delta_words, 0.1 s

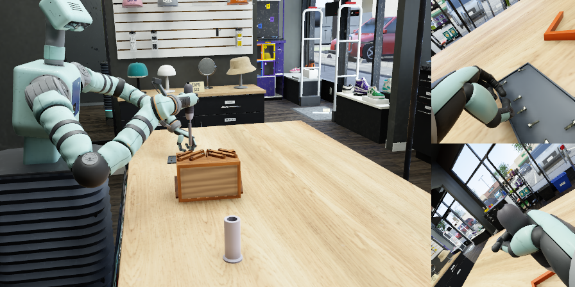R -99 220 1409, -7 1 100, 100 2 7, 0, tips 11 46 98, 17 25 96, 5 35 64. L -138 522 1738, 1 94 -34, -100 0 -4, 0, tips 15 -30 91, 16 -49 91, 5 -37 62. Base. Camera 543, -1 27 96, 100 3 0

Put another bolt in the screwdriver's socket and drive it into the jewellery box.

R left 2 down 3 tipaway 0t509512494i501493495m500500497 L right 0t500500500i500500500m500501500 B500500500
